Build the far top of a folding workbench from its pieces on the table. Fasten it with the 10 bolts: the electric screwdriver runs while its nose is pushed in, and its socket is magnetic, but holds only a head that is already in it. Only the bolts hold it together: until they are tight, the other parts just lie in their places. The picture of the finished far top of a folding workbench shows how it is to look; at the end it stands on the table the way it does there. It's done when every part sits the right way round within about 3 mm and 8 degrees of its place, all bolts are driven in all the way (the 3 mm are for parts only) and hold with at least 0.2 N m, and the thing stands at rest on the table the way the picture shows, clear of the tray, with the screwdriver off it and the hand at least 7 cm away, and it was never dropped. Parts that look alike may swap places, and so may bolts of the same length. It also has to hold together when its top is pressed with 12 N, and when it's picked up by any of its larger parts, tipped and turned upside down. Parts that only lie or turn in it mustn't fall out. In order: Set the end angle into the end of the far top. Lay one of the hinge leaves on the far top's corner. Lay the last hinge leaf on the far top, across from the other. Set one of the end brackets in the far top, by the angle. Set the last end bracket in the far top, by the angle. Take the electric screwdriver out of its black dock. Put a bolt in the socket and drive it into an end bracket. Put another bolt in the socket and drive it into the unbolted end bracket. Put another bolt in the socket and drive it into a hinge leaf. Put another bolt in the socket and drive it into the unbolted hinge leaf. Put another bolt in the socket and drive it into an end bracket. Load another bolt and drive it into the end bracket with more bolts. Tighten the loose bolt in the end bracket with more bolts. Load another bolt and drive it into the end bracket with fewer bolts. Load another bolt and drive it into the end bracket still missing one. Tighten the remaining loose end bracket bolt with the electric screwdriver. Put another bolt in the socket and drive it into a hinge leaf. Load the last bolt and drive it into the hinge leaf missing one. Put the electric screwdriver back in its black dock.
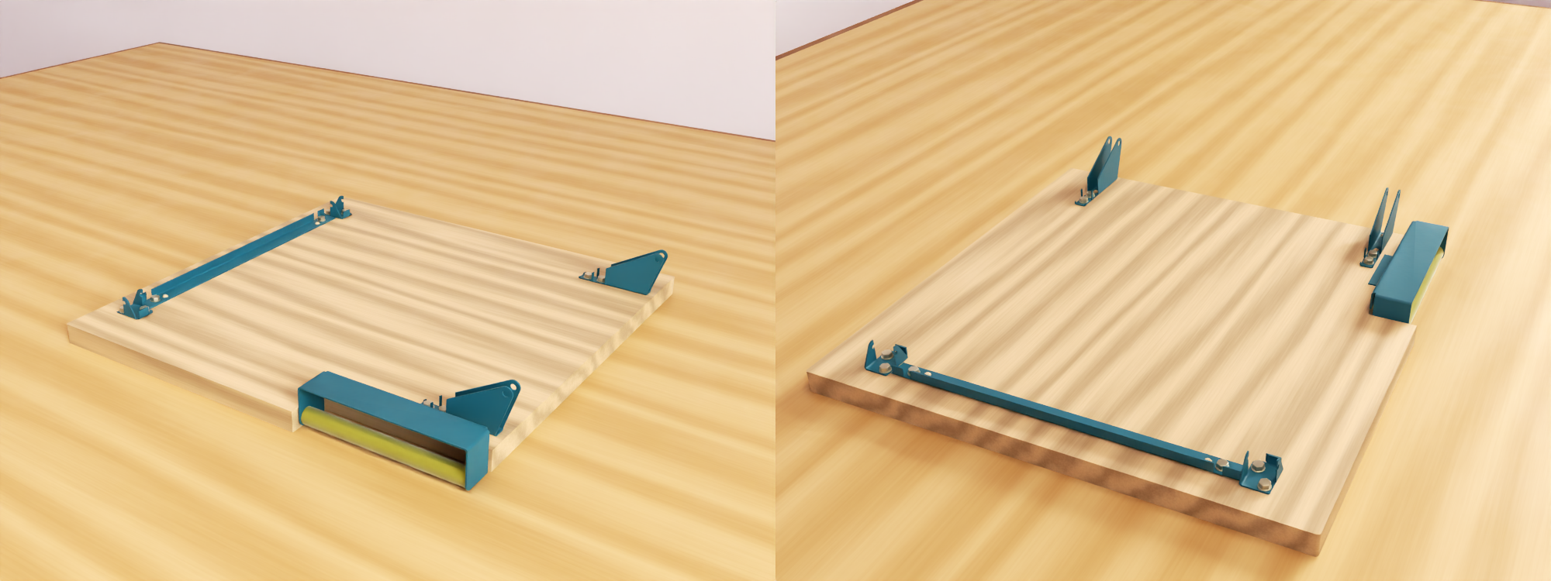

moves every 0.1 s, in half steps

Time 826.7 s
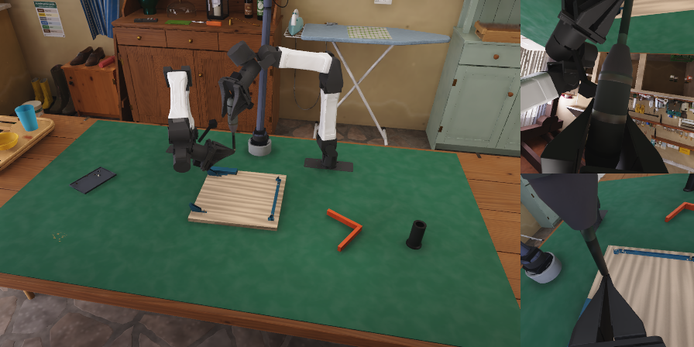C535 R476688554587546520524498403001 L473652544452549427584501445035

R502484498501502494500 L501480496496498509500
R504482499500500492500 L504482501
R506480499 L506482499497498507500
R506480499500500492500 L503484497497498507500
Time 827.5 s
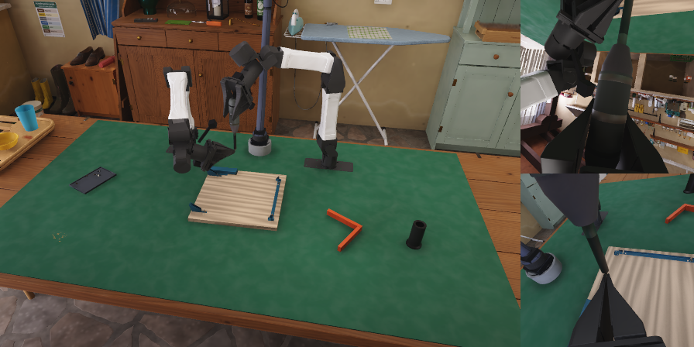C535 R476688554588543520524498403001 L474652544452548427584502446035

R504482499512502454500 L493494497498514502500
R506482501514502452500 L488492503499536504500
R506482499510504461500 L485490507499554504500
R501480496507506474500 L484486510499562506500
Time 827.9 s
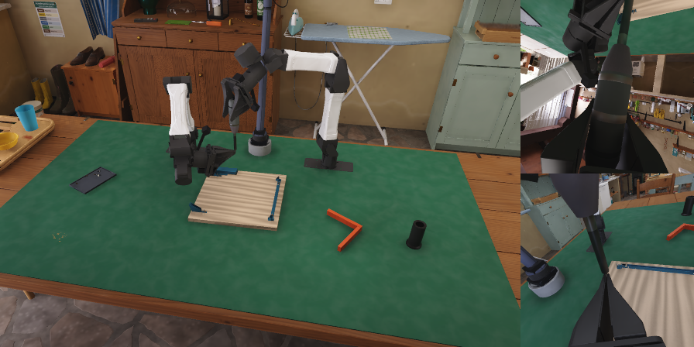C535 R477688555595523523524498403001 L473653545438550440570502429035

R501480496 L485484514497564507500
L487484515497564507500
L487486515497564507500
L489488515499564506500
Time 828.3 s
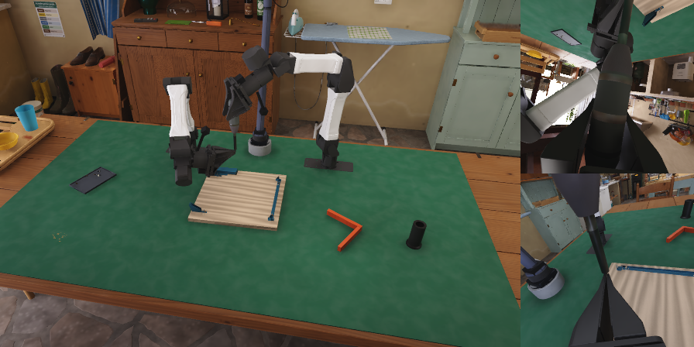C535 R477688555595522523524498403001 L470653548420551468539504408035

L491486514499564506500
L493486516497566507500
L495486515497566505500
L497486515497564507500
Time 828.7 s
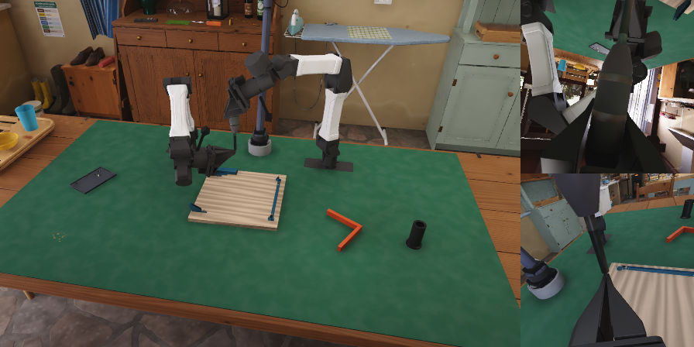C535 R477688555595522523524498403001 L470653551414550502501505400035

L500488508497548507500
L500488500497528507500
R502486498504502491500 L497482495495512507500
R500492500503502495500 L494474491494504510500
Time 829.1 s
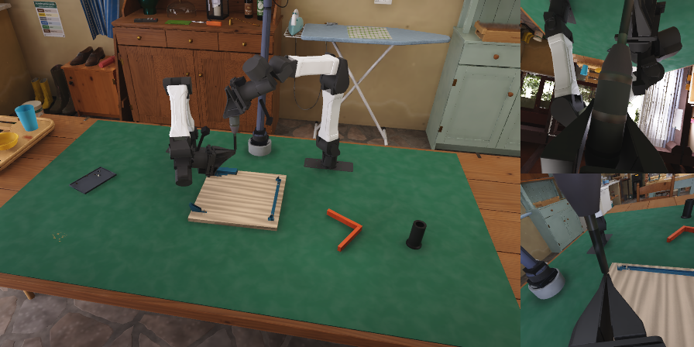C535 R477688555595521523524499403001 L470653553415549517484507402035

R500496498 L494466489492500512500
R502498500502500498500 L493462487490500512500
R502500502 L492460490
hold
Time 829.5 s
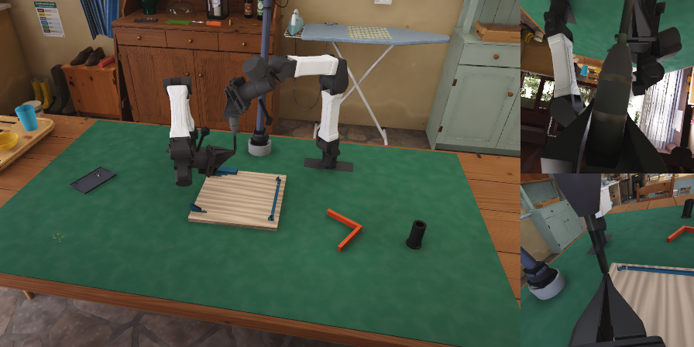C535 R477688555595521523524499403001 L470653552415550518484507402035

L494458491489500515500
hold
hold
L494460491
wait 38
R500500500502500500514
R500500500500500500511 L493458495491502514500
L494458499493502516500
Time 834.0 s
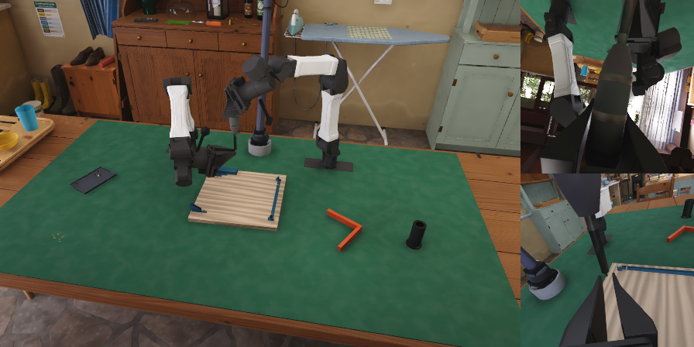C535 R477688555595521523524499403015 L470653553415550518484508402035

hold
R500502500 L491458498
R495502497
R489504496
R476506491500500502500
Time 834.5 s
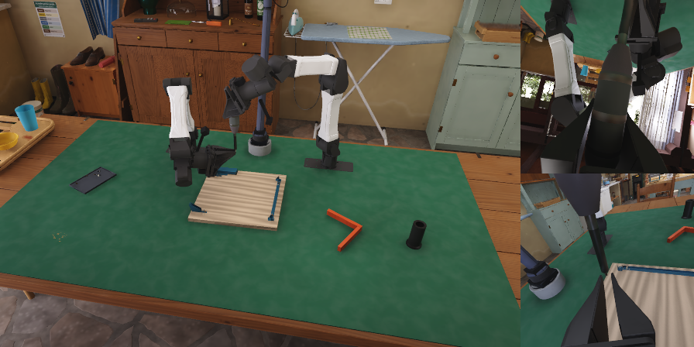C535 R476688555595521523524499403012 L470653553415550518484508402035

R464506487
R461504488
R465502491500500502500
R486506501499496506500 L502460502491496516500
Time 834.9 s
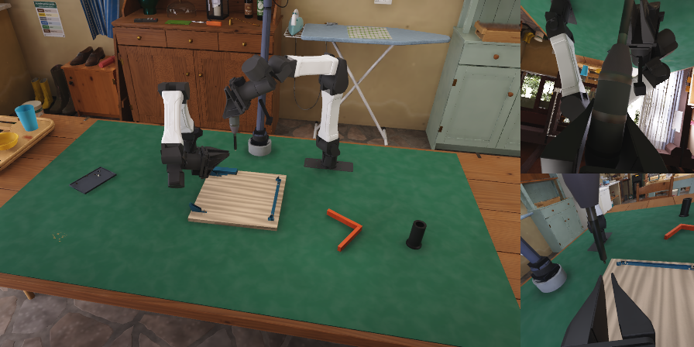C535 R470689553595522523524499403012 L470653553415550518484508402035

R509514514497488513500 L518460506491488514500
R535534519493482526500 L547466508490472512500
R560550524486476538500 L572472511490456512500
R578564518482478547500 L593484512491444516500
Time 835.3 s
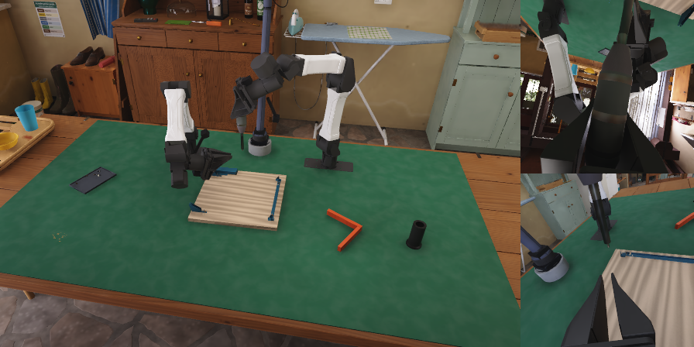C535 R475694556589535531533500406012 L478654554414551504499507400035

R587572505480486549500 L602494508492438518500
R590570490479496545500 L603506502493436522500
R589564478480504541500 L602516496495436526500
R575548477484508530500 L594526492495436532500
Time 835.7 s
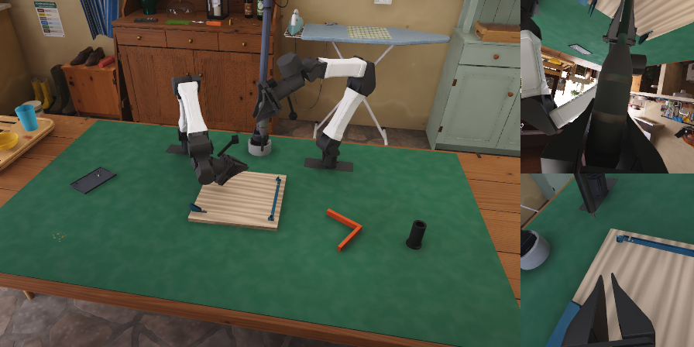C535 R490706555574561530538500407012 L497660556417548472535507407035

R557536481488508521500 L591532486496438536500
R535520490 L582534480494440538500
R518510496 L571534476494446540500
L550526477494458536500
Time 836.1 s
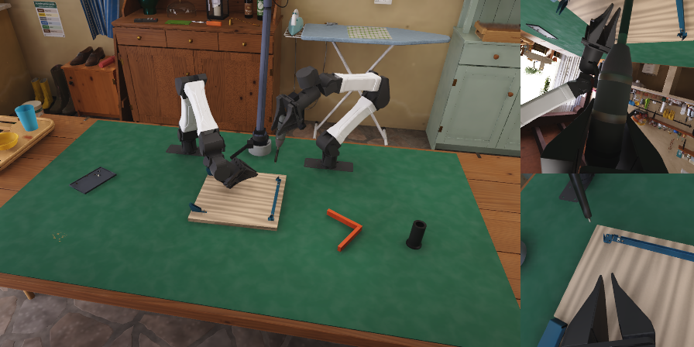C535 R498711553569568524535498406012 L514673554427539444565514425035

L530516477492472530500
L512504479
L502494479488494521500
L498484480
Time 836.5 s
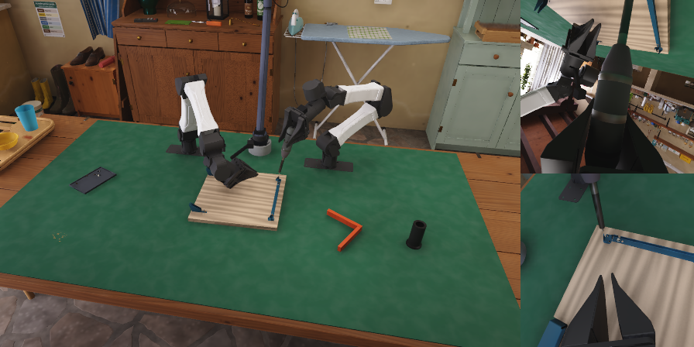C535 R498710553569568524535498406012 L520683551432536436572518433035

L494476483
hold
hold
hold
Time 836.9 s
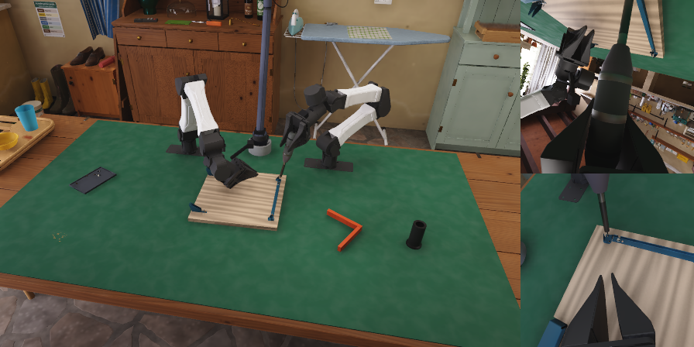C535 R498710553569568524535498406012 L521687551433536436573518434035

hold
L485450489485500518500
hold
L487450488
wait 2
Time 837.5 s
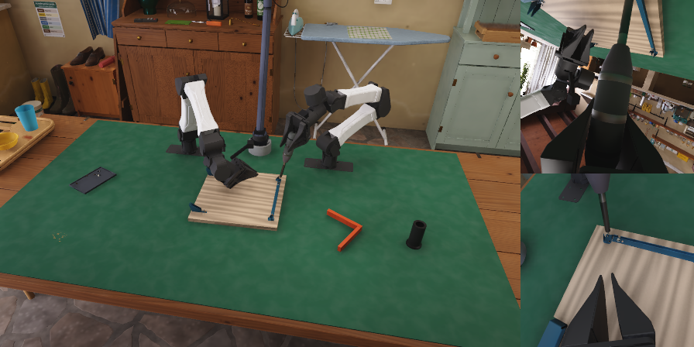C535 R498710553569568524535498406012 L521687551433536435573518434035

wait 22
L486452491
L486456491488500519500
L486462491490502519500
L486468493491502516500
L489472494490500512500
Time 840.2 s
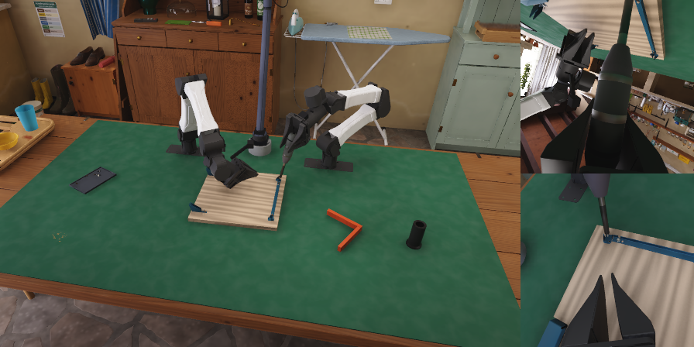C535 R498710553569568524535498406012 L521689551432536436572518433035

L493474495492500510500
L497482497493500508500
L500486498495500507500
L500488500497500505500
